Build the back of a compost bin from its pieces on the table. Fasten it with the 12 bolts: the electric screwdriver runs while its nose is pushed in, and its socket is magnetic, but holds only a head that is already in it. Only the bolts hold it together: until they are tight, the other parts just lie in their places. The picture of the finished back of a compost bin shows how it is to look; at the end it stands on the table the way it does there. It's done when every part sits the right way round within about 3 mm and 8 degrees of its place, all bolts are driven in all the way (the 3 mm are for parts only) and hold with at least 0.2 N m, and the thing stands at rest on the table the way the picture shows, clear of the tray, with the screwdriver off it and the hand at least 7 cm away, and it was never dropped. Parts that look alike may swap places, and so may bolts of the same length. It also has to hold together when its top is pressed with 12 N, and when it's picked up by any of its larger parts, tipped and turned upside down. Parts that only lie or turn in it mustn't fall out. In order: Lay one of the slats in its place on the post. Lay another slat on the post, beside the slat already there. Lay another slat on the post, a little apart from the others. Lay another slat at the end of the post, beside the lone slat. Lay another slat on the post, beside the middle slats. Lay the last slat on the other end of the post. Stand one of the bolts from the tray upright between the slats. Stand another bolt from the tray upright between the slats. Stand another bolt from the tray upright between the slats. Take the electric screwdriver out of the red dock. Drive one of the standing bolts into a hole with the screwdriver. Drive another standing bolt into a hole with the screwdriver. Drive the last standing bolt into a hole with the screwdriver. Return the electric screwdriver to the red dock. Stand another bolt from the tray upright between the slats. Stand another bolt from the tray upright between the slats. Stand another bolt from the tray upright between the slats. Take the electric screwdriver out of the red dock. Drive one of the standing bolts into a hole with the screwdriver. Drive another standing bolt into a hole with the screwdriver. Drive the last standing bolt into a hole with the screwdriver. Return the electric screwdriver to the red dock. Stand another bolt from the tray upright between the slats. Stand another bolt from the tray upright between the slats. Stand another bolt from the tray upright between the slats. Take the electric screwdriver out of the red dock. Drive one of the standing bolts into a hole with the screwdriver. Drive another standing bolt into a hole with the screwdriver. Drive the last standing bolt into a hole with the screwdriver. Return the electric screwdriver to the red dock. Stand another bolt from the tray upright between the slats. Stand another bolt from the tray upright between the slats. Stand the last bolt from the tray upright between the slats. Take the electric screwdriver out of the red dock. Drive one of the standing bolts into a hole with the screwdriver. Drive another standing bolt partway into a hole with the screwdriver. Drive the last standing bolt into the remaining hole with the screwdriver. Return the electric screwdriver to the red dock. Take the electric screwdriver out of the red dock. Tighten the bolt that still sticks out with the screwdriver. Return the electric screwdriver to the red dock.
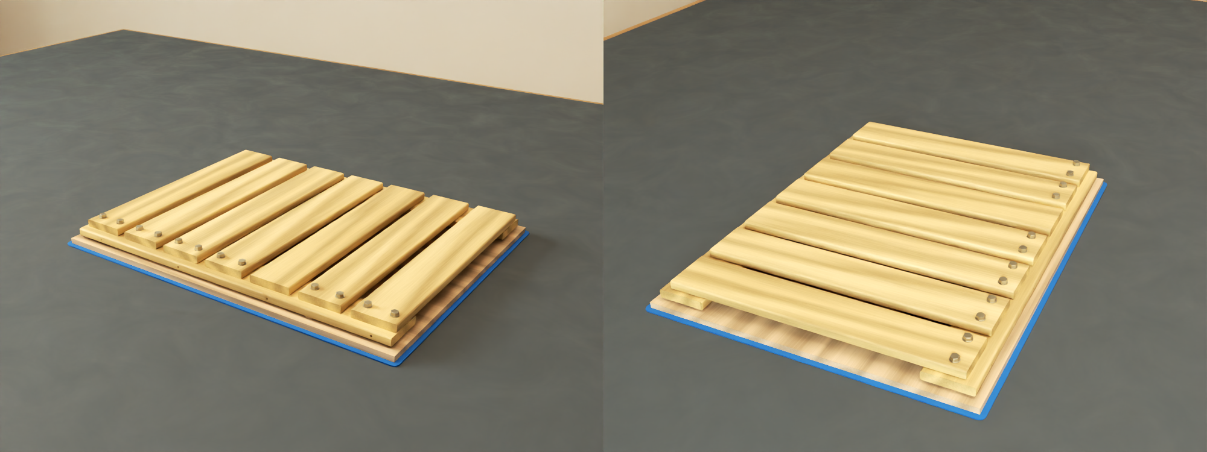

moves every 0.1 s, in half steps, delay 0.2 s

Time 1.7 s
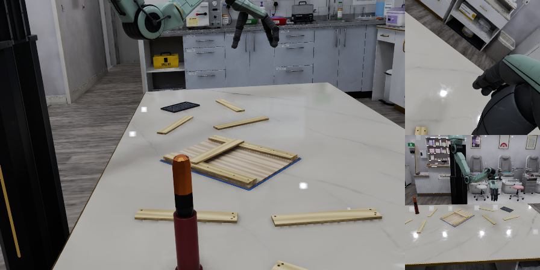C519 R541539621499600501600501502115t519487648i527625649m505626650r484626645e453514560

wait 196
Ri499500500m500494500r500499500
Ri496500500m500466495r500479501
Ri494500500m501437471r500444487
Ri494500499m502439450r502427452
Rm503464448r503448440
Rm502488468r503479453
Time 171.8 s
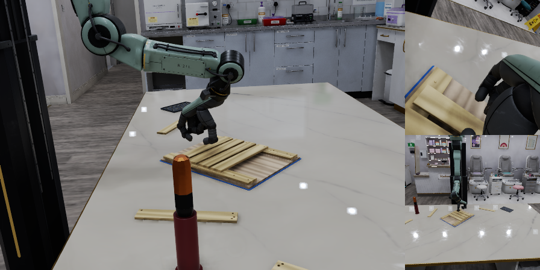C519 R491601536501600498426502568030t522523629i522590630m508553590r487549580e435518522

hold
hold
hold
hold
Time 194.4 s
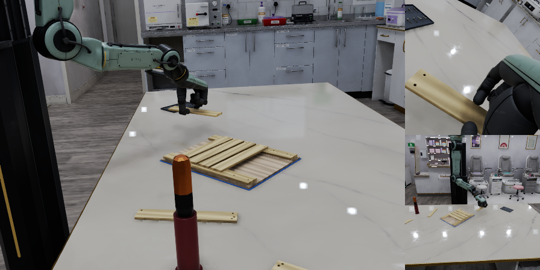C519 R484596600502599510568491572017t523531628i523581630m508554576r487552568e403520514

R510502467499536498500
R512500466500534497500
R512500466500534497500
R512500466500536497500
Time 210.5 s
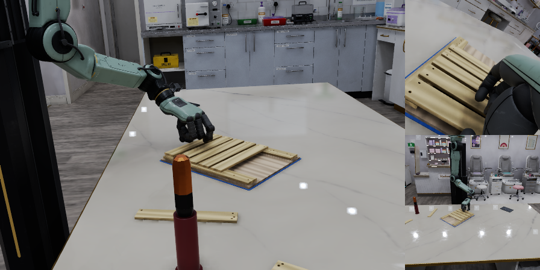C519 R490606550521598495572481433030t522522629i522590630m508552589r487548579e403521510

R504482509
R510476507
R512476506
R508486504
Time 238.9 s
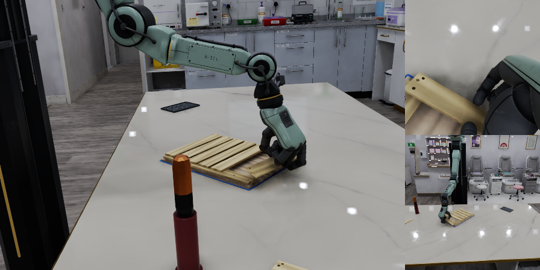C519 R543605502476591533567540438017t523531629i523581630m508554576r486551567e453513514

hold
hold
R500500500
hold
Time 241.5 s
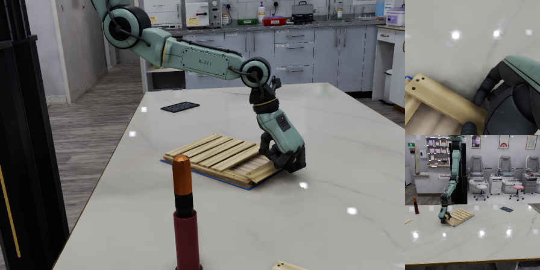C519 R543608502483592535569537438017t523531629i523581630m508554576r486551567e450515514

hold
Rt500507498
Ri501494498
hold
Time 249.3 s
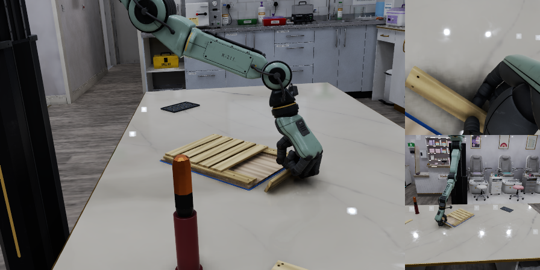C519 R552610493475594525569535437003t522538628i525567630m508554577r486550569e467505510

Rt500489500i498513500m499500507r500500506
Rt499489505i498515500m499500505r500500504
Rt499493503i498514500
Rt500498501i499512500r500500502
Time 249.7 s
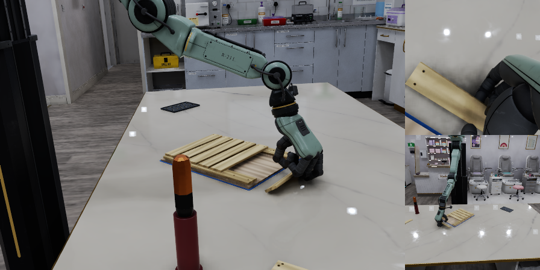C519 R552610493475594524569535437023t522525629i523583630m508552587r487548577e467505511

R499500498t501501497i499508501
R500490500t501502496
R501482502498500497500
R506484505489500488500i500497501
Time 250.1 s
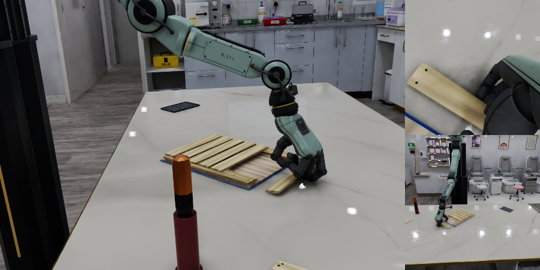C519 R552609493475594524569535437032t522522630i522594630m507552589r487548580e466506511

R510490510483500481500i501494500
R512492513480500477500
R511494512480500477500
R511494512481500479500
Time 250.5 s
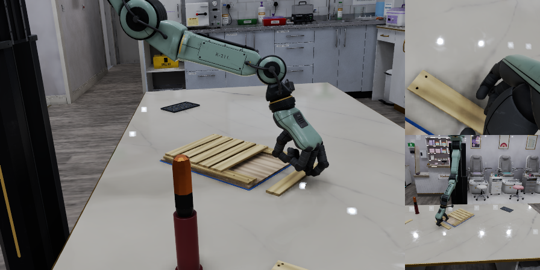C519 R554606494486598515572521434030t522523628i522592631m507552589r487548580e458511515

R507496510484500482500i500499500
R504498505490500490500
hold
hold
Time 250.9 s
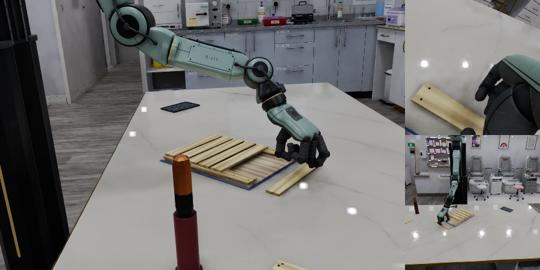C519 R556605496499600502574502432029t522523628i522590630m507552589r487548580e452514519

hold
hold
hold
hold
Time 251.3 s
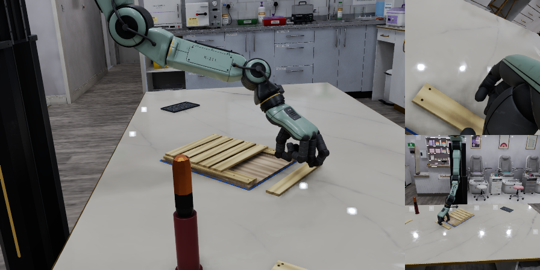C519 R556605496500600502574501432029t522523628i522590630m507552589r487548580e452514519

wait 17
R496504495500498500500i500499500
R491516484500496500500t500503500i500497499m500500499r500500499
R487526480500496500500t500505500i500494499m501500496r500500496
R491528484502496499500t500507499i501493498
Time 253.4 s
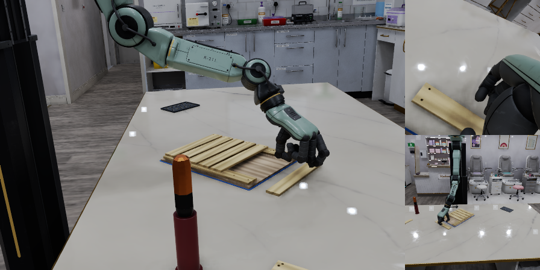C519 R556606495500600502574501433029t522523628i522589630m507552589r487548580e452514518

R496524491t500499501i500502501m500500502r500500501
R499520498
R500512500t500496501
R500506500
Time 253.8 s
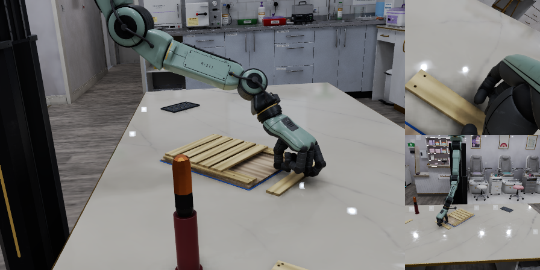C519 R554612492500600502576501435023t522527628i523586630m508552587r487548578e453513517

hold
Ri499502501
hold
hold
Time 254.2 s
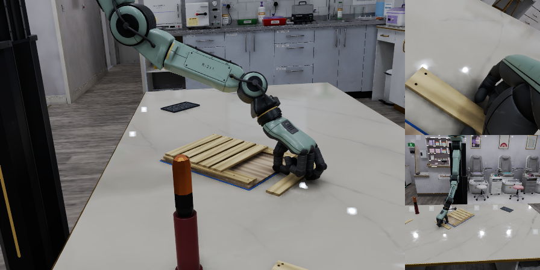C519 R554613492501600502576501435026t522524629i522587630m508552590r487548579e454513517

hold
Rt500501500i500500501
Rt500504499i500497500m500500499r500500499
Rt501506498i501495499m500500496r500500496
Rt501507499i501494499
Rt501506499i501495499m500500496r500500496
Ri500496499m500500496r500500497
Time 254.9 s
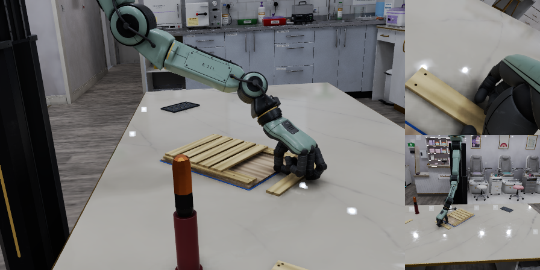C519 R554613492500600502576501435020t522529628i523584629m508552587r487549577e454513517

Rt500504499r500500497
Rt500504499i500496499m500500496r500500497
Rt500505499i501495499m501500496r500501497
Rr500501497
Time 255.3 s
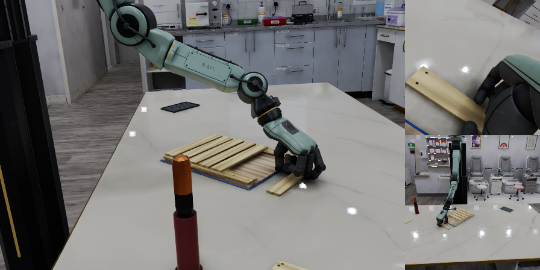C519 R554613492500600502576501435016t523532628i523582629m508552583r487549573e454513517

Ri501494499m500500496r500501497
Rt500505499m500501497
Rr499501498
Rm500502499r499502499
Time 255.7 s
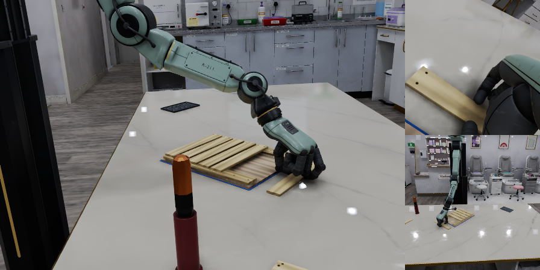C519 R554613492500600502576501435016t523532628i523582629m508552578r487550569e454513517

R498504501m500501499
hold
hold
Rt500506498i501494499
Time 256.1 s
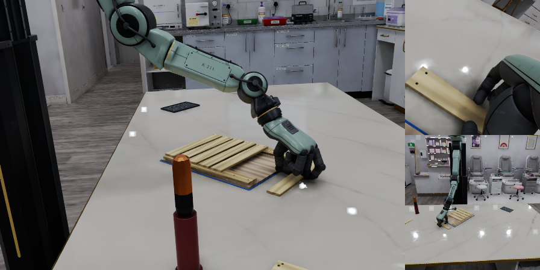C519 R554613492500600502576501435016t523532628i523581629m508554576r486552568e454513517

hold
hold
hold
hold
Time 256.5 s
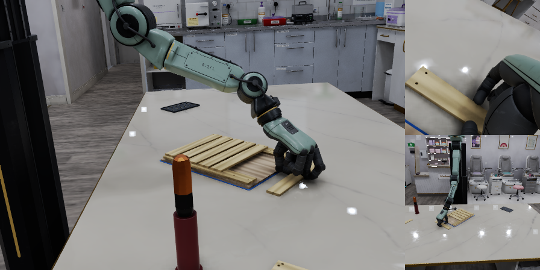C519 R554613492501600502576501435016t523532628i523581630m508554576r486552568e454513517

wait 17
R498502501
R500492500
R498482501
R498474501t500506498i500493497
R493472508i501493497
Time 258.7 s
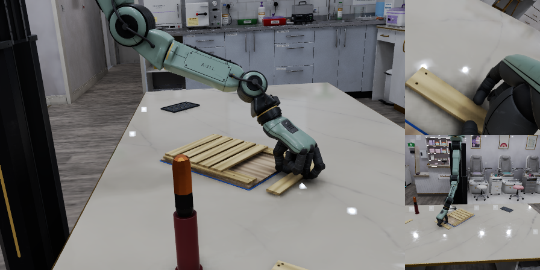C519 R554611492500600502576501435016t523533628i523581630m508554576r486552568e452514517

R485464519504500502500
R470464530506502505500
R459472541509502506500
R448482554512502506500
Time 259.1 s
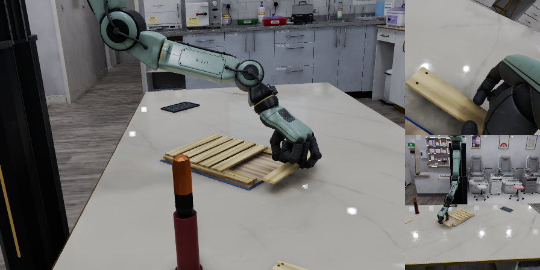C519 R550603496499600505575504434016t523533628i523581630m508554576r486552568e444517519

R443492564513502508500
R442498562513504508500
R450500553513502508500
R463502541510502507500
